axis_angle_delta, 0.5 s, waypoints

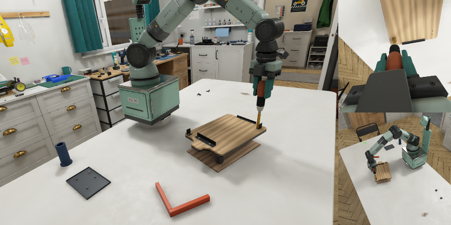R 546 23 237, -1 0 -100, -95 30 1, 34. Camera 717 -763 517, -57 71 -41, 80 59 -8

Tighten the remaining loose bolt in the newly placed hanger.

position: 0.0 0.0 -0.8; rotation: 0.43 -0.90 -0.03 0.4; gripper: 2.4
